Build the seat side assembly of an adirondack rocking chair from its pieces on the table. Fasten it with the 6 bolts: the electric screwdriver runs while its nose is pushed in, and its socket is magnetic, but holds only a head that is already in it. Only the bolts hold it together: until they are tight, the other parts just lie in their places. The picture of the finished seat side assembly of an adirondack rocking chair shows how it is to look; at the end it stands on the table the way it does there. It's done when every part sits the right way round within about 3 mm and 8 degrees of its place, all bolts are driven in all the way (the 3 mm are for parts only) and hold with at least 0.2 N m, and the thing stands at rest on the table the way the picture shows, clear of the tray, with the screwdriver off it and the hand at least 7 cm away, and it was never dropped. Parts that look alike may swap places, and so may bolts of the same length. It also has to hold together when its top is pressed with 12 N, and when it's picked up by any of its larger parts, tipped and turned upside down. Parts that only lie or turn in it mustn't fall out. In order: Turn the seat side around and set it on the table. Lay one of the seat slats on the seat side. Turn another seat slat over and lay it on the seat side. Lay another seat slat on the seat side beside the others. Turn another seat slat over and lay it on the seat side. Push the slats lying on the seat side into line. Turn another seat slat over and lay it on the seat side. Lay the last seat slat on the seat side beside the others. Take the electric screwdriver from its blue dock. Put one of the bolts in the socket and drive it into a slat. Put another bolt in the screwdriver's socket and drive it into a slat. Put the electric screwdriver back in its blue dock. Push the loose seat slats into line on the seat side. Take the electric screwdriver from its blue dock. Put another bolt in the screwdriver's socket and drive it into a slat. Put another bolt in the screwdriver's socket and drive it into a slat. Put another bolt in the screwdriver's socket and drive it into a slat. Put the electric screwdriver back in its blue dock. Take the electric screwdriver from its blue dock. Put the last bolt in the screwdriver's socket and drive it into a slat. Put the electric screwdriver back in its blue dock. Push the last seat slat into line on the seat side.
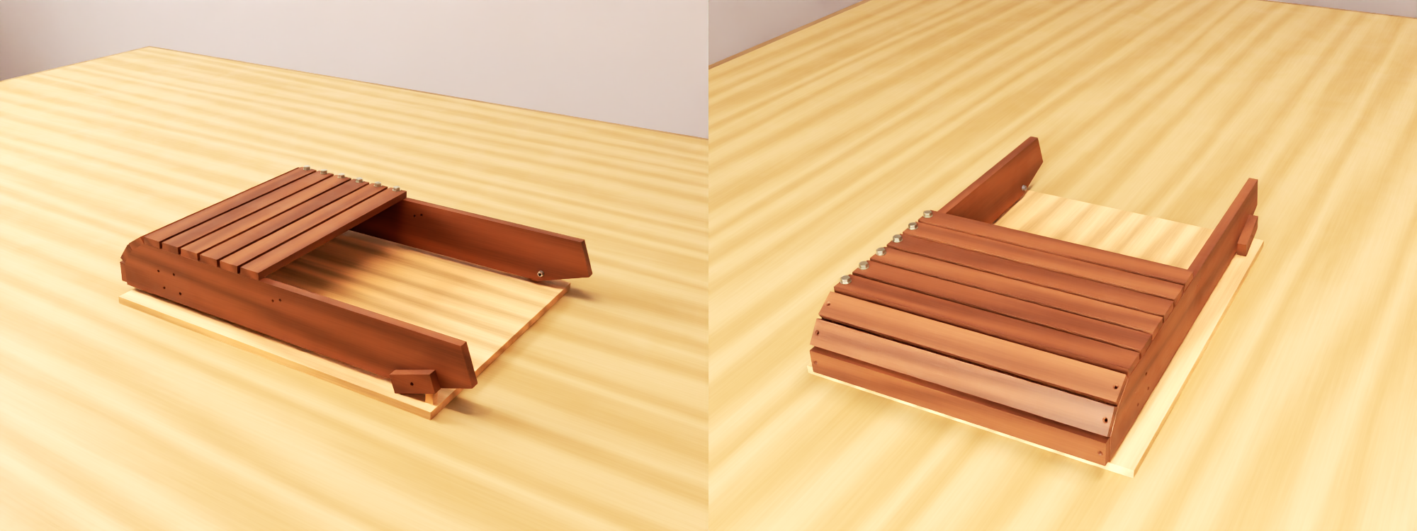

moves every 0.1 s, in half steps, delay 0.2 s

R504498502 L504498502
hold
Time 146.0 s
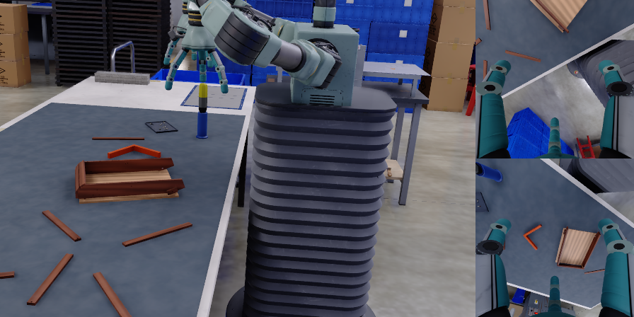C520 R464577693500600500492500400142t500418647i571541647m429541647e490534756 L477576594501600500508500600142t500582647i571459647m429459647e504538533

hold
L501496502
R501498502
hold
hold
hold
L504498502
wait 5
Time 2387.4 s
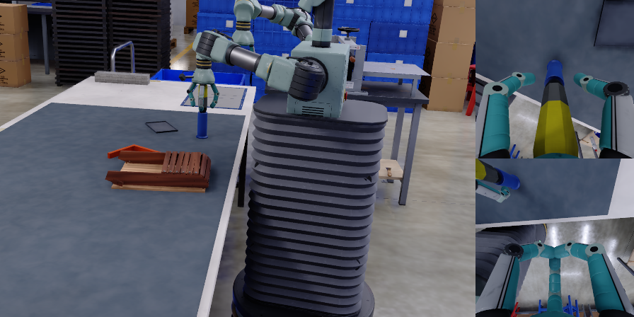C520 R508599805500600500562500578000t500494632i505502632m494504632e567553839 L470634770499600499415500553069t500543646i537478646m463479647e482566702

L503444497
L503420497
L503396497
L502380496
L502372496
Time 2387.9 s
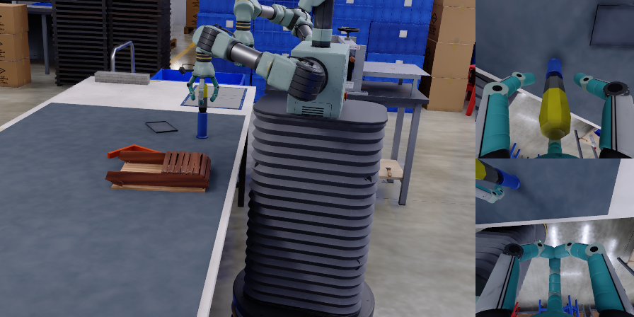C520 R507599805500600500562500578000t500494632i505502632m494504632e567553839 L470623770499600499415500553069t500543646i537478646m463479647e484559702

L501372494
L500382497
L500396497
L503418497
L503440497e526488520
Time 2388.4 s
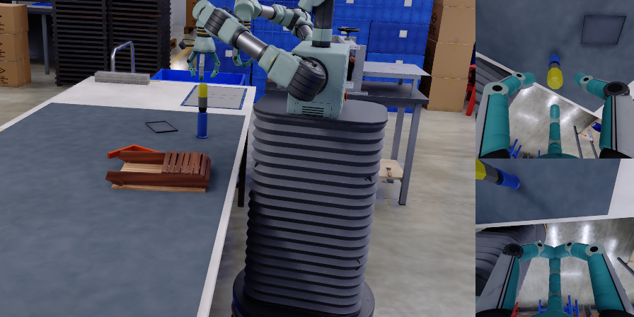C520 R508599805500600500562500578000t500494632i505502632m494504632e567553839 L470600770499600499415500553069t500543646i537478646m463479647e491546703

L503464495
hold
hold
hold
hold
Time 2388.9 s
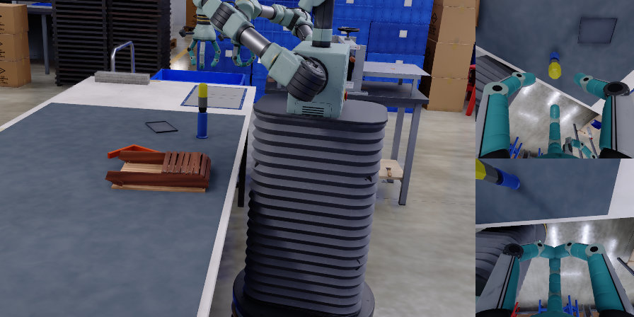C520 R508599805500600500562500578000t500494632i505502632m494504632e567553839 L470592771499600499415500553069t500543646i537478646m463479647e493544705

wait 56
L501498489500498500500t500509500i507496500m492495500
L501500476500494500500t500517500i515492500m485491500
L501502453501486502500t500524500i521488500m479488500
L500504428501476502500t500527500i524486500m476486500
L499506400503466503500t500523501i521488500m479488500
L496508377503456503500t500515500i514492499m486492499
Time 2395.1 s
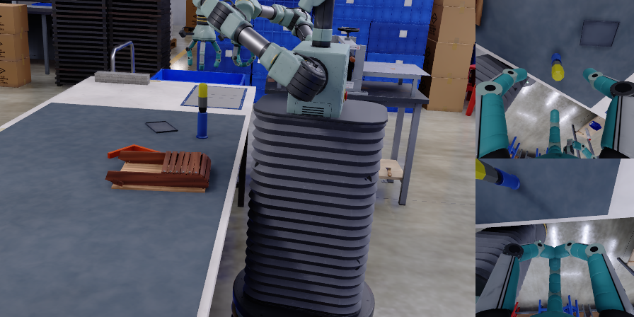C520 R508599805500600500562500578000t500494632i505502632m494504632e567553839 L470593766498600499412499548116t500567647i557467647m443467647e489542698

L493510361502450506500
L491512353502448506500t500503500i502499500
L493514351504446505500t500501500
L497514353503446503500
L497514356503446503500
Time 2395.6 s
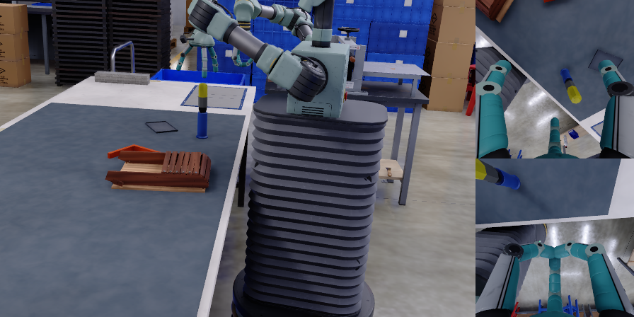C520 R507599805500600500562500578000t500494632i505502632m494504632e567553840 L468595740495600499402495518142t500583647i571459646m429459647e476539670

L496514359503446503500
L495514357504446505500
L493514354504448505500e493526361
L491514355504448505500
L492518360505450503500
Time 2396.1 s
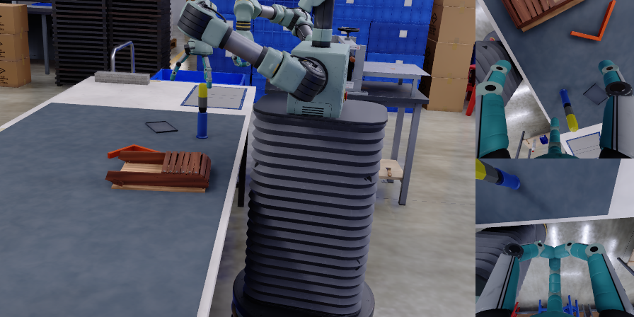C520 R508599805500600500562500578000t500494632i505502632m494504632e567553840 L467598712491600500402492481142t500582647i571459647m429459646e472542642

L494526379505456503500
L498540399504462502500
L500558428501474502500
L503576456500484500500
L502590477500492500500
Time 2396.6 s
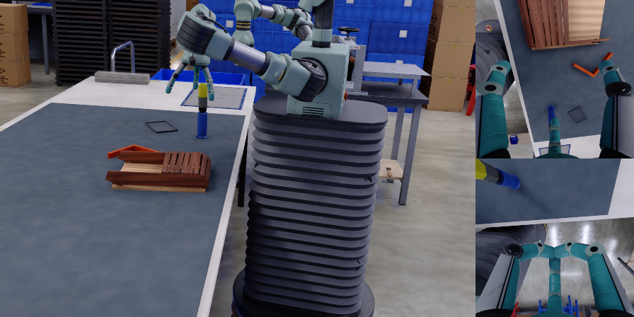C520 R508599804500600500562500578000t500494632i505502632m494504632e567553840 L466604689489599500412491453142t500582647i571459647m429459646e474549619

L501598489
L502602493
L505604496
L506600498
L504594499
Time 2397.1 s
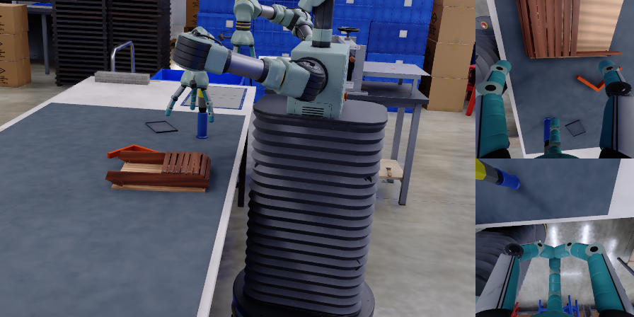C520 R507599805500600500562500578000t500494632i505502632m494504632e567553840 L466624686489599500414491450142t500582647i571459647m429459646e471561616

L504576499
L502556499
L502532499
hold
L502504499
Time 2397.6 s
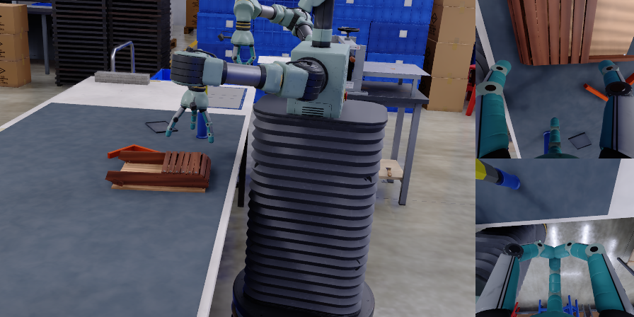C520 R507599805500600500562500578000t500494632i505502632m494504632e567553840 L466638686489599500414491450142t500582647i571459647m429459646e469571617

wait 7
Lt500502499i502499499m498499499
Lt500510494i509495495m491495495
Lt500519488i517490489m482490489
Lt500524482i521488484m478487484
Lt500519485i517490486m483490486
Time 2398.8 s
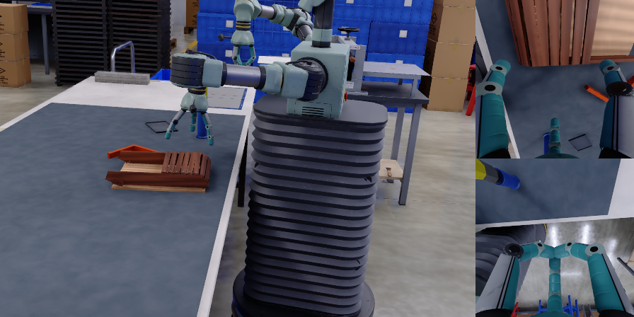C520 R507599805500600500562500578000t500494632i505502632m494504632e567553840 L466639687489599500414491450142t500587644i575457645m425457644e469571617

Lt500510491m490494491
hold
Li502499498
hold
hold
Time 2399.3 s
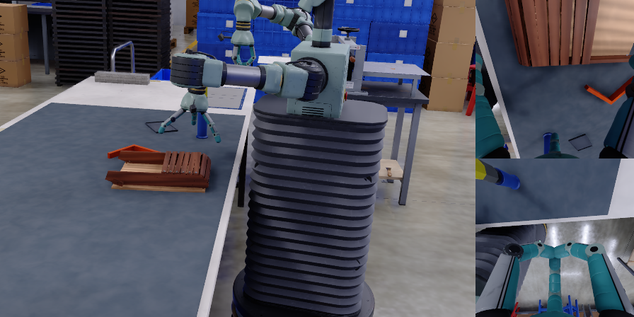C520 R507599805500600500562500578000t500494632i505502632m494504632e567553840 L466639687489599500414491450142t500609627i595445629m404445629e469571617

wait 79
L500498497t500499500i499500501m501501501
L501502494
L499508493
L499512493
L499514493
L501512494
L501514494
L501514494
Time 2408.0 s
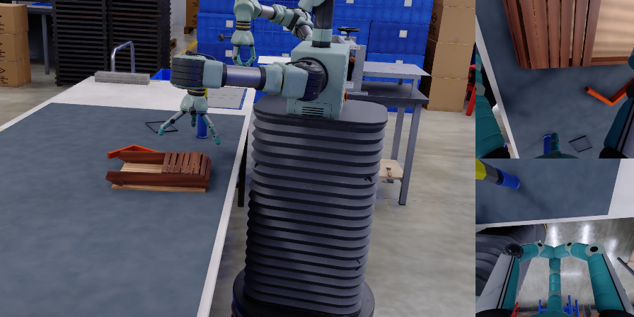C520 R507599805500600500562500578000t500494632i505502632m494504632e567553840 L465641686489599500414491450142t500608627i595445629m405446630e469573616

L501514494
L501514494
L499514496
L499514496
L499514496
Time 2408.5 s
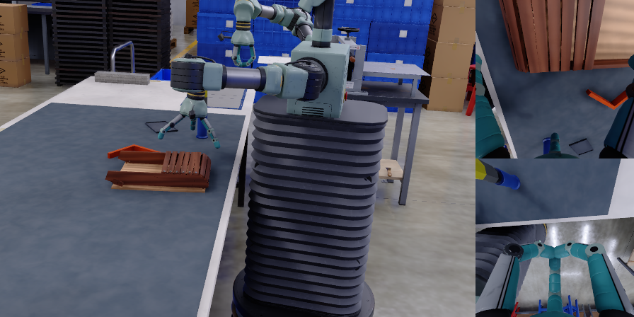C520 R507599805500600500562500578000t500494632i505502632m494504632e567553840 L465644685489599500414491450142t500608627i595445630m405446630e469575616

L501514494
L501514494500498500500
L501512494
L500512497
L500512497
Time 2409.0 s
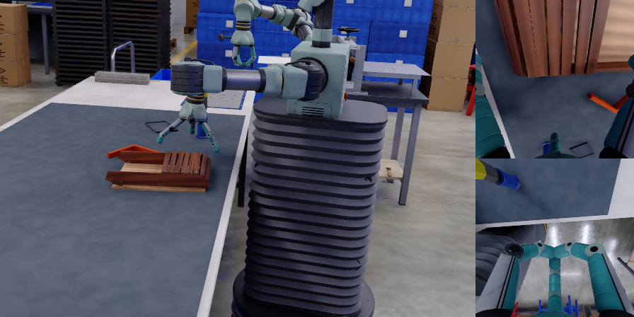C520 R507599805500600500562500578000t500494632i505502632m494504632e567553840 L465648684489599500414491450142t500608627i595445630m405446630e469577615

L500514497
L502514499
L502514499
L502512499
L500512500
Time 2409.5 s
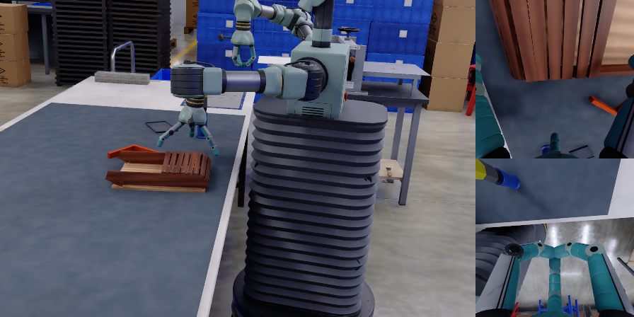C520 R507599805500600500562500578000t500494632i505502632m494504632e567553840 L465651684489599500414491450142t500608627i595445630m405446630e469579615

L500512500
L502514499e498504507
L502514499
L502514499
L500514497
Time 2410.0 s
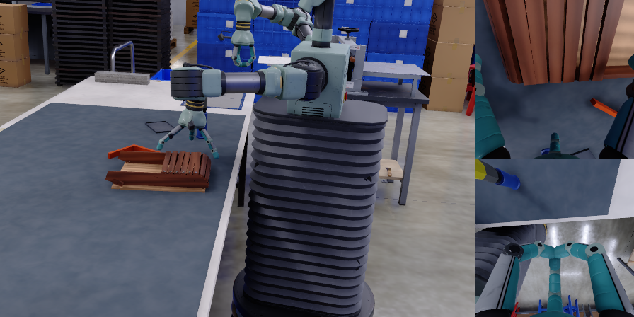C520 R507599805500600500562500578000t500494632i505502632m494504632e567553840 L465654684489599499414491449142t500608627i595445630m405446630e469580616

L500512497
L500508497
hold
hold
hold
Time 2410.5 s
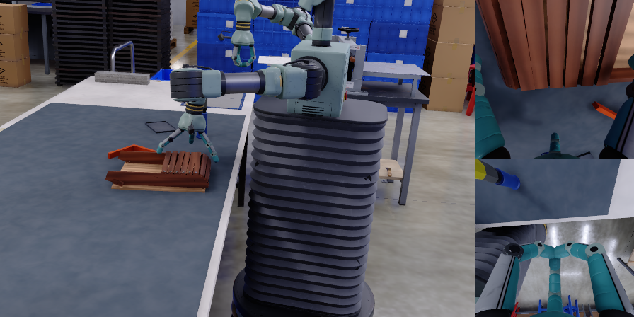C520 R507599805500600500562500578000t500494632i505502632m494504632e567553840 L464656684489599500414491449142t500608627i595445630m405446630e469582616

L502498499
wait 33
Lt500499502
Lt500494505i494504506m506503506
Lt500487508i485509511m515508511
Lt500481510i475515516m525514516
Lt500482509i476514513m525514513
Lt500503500i503499497m496498496
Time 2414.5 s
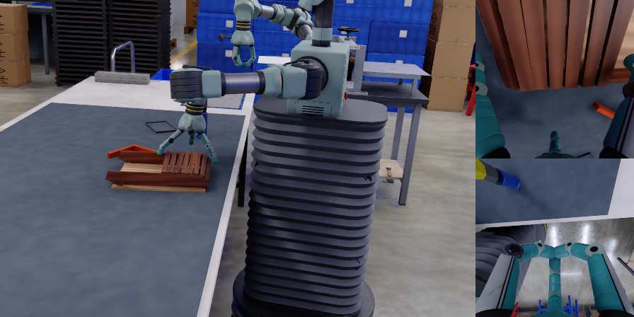C520 R507599805500600500562500578000t500494632i505502632m494504632e567553840 L464656684489599500414491449142t500600634i586450637m414450637e469582616

Lt500510495i509496492m485491489
Lt500513493i511495491
Lt500506496
Lt500501500i502499499
Lt500496503i498501501m501501501
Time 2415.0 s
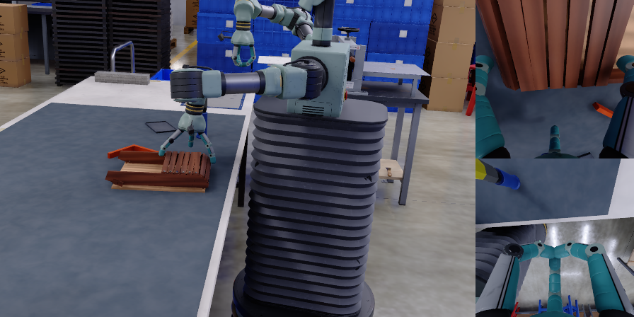C520 R507599805500600500562500578000t500494632i505502632m494504632e567553840 L464656684490599500414491449142t500603632i588449634m413450635e469582616

Lt500492505i492504505m507504505
Lt500488507i485508509m514508509
Lt500486507i482510510m518511510
Lt500489506
Lt500496503i492505505m504502502
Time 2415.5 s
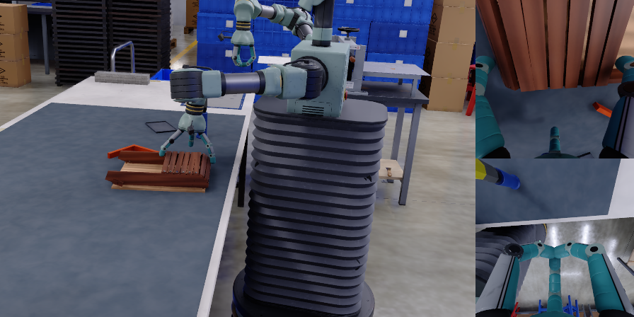C520 R508599805500600500562500578000t500494632i505502632m494504632e567553840 L464656684490599500414491449142t500594638i582452638m420454640e469582616

Lt500505498i503499499m489493494
Lt500507497i504499499
Lt500507497i504500499
Lt500502499
Lt500499500i500501500
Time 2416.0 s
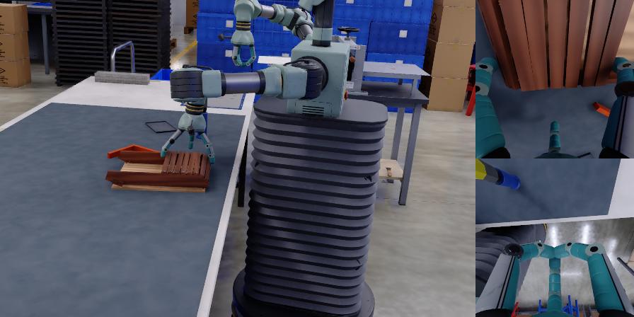C520 R507599805500600500562500578000t500494632i505502632m494504632e567553840 L464656684490599499414491449142t500596638i583451638m420453639e469582616

Lt500496502i498501502m500501501
hold
Li497501501m501501501
Li497502501
Li497502501
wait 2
Li497502502
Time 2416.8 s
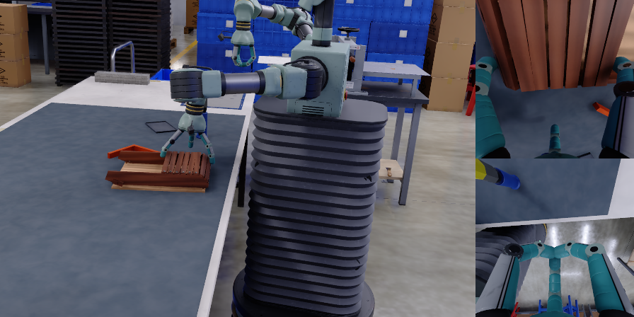C520 R508599805500600500562500578000t500494632i505502632m494504632e567553840 L464656684490599499414491449142t500594639i583452639m419453639e469582616

hold
hold
Li497502503
Li497503503
hold
hold
Li496503502
hold
hold
hold
Li496503503
hold
hold
hold
hold
hold
Li496504503
hold
hold
hold
Li495504503
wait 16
Lt500499501i496503503m500500501
Lt500498501m502501501
Lt500495503i492505505m507504504
Lt500499501i498501502m501500501
hold
Li498502502
Li497503502
Li496503502
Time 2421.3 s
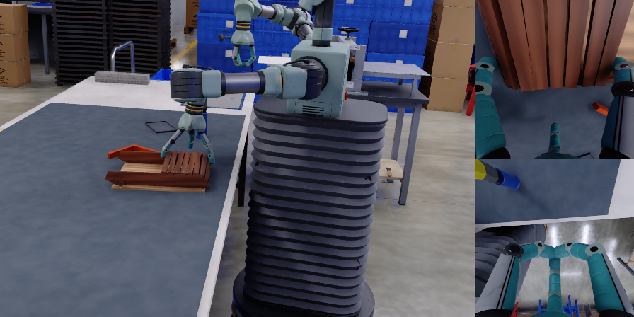C520 R508599805500600500562500578000t500494632i505502632m494504632e567553840 L464656684490599499414491449142t500593640i582452639m419453640e469582616

hold
Li495504503
hold
Lt500500499i495504503
hold
Li494505504
hold
Li494505504
Lt500499501
hold
Li493505504
Li493506504
hold
Li493506505
hold
Lt500499501
Li492506505
hold
hold
Li492507505
hold
hold
Li491507505
hold
Lt500498501
Li491507505
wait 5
Li491508505
hold
hold
Li490508505
hold
hold
Lt500497501
hold
hold
Li490508506
hold
hold
Lt500498501
hold
hold
Li490508506
hold
hold
hold
Lt500499501
hold
hold
hold
Lt500498501i490509507
hold
Li490509506
hold
hold
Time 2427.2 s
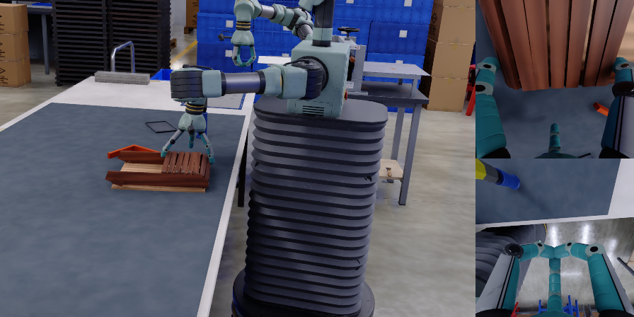C520 R508599805500600500562500578000t500494632i505502632m494504632e567553840 L465656684490600499414491449142t500592640i580454640m419453640e469581616

hold
hold
hold
Lt500497501
hold
hold
hold
Lt500498501i490509505
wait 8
Lt500498502
Li489508506
Lt500498501i494504503m506503503
Lt500494502i492505504m510506505
Lt500498501i498502502m501501500
Lt500498502i497503503
hold
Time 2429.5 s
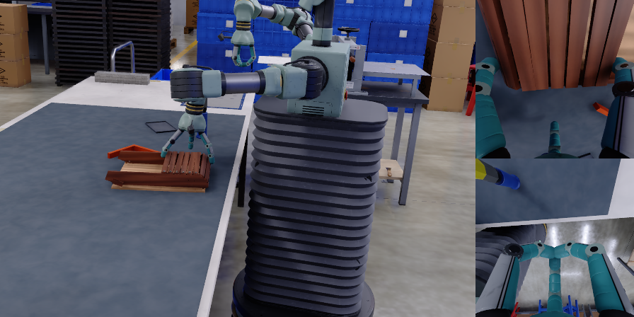C520 R507599805500600500562500578000t500494632i505502632m494504632e567553840 L464656684490599499414491449142t500592641i581453639m426457644e469582616

Lt500498501i495504504
Li494505504m499499500
hold
Lt500498501i493506504
hold
Lt500497501i493506505
Li492507505
hold
Li491508505
Lt500497502
Li491508506
Li490508506
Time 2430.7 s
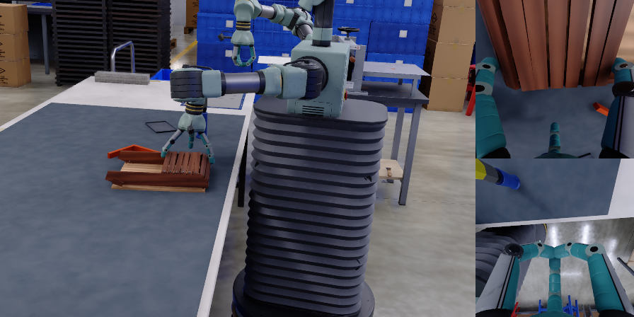C520 R508599805500600500562500578000t500494632i505502632m494504632e567553840 L465656684490600499414491449142t500592641i581453640m421454641e469582616

Li490509506
hold
Li489509506
Lt500496502i489510506
hold
Li489510507
Li489510507
Li488510507
Lt500496502i488511507
hold
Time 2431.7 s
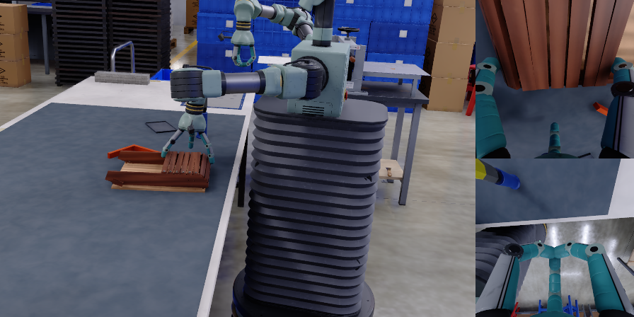C520 R508599805500600500562500578000t500494632i505502632m494504632e567553840 L465656684490600499414491449142t500591641i580453641m421454641e469581616

Li487511507
Lt500496502
hold
hold
Li487511507
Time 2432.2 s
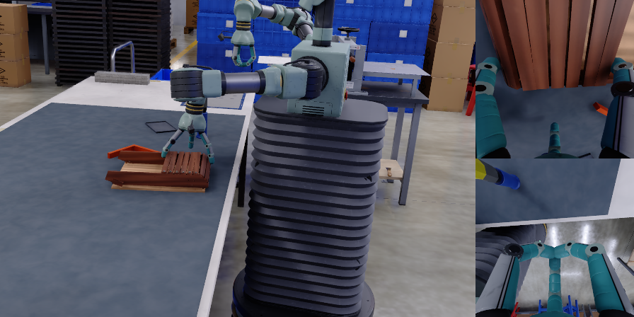C520 R508599805500600500562500578000t500494632i505502632m494504632e567553840 L465656684490600499414491449142t500591641i580454641m421454641e469581616

Li486512507
hold
hold
hold
Li486512506
hold
hold
Li486512507
hold
Lt500495502
hold
Li485513508
hold
hold
Lt500496502
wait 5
Li484513508
hold
hold
hold
Li484514508
Li484514509
hold
hold
hold
Li484514508
hold
hold
Li484514507
hold
hold
Lt500496503i484514507
hold
